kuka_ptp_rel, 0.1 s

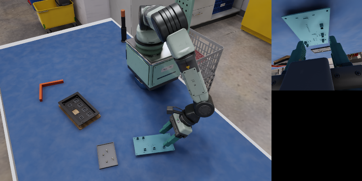R joints -63 63 25 99 -74 61 -22, 202 408 829, 55 -21 -81, 36 93 0, 54. Camera 575 795 1602, -37 -62 -69, -86 51 0

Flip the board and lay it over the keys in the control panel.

PTP_REL {A1 5.55, A2 -0.95, A3 2.56, A4 0.71, A5 2.02, A6 -4.45, A7 -5.35}
GRIP(23.1)
